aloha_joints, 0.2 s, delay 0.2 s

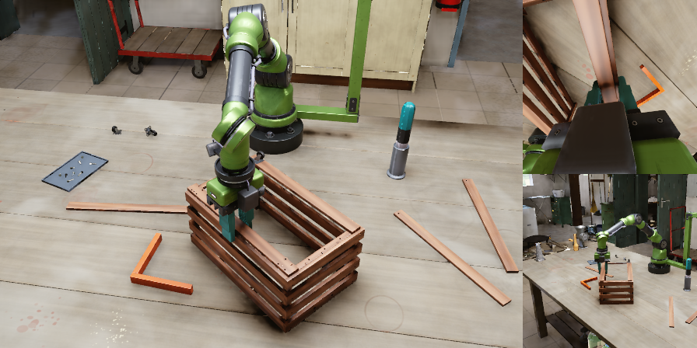R joints 6 43 13 65 -35 87 -68, 534 9 145, 0 -1 -100, 76 -65 1, 31. Camera 1207 175 805, -78 -14 -61, -16 99 -1
[0.112, 0.747, 0.235, 1.131, -0.613, 1.519, -1.191, 0.32]

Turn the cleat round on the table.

[0.101, 0.785, 0.264, 1.064, -0.649, 1.563, -1.360, 0.00]
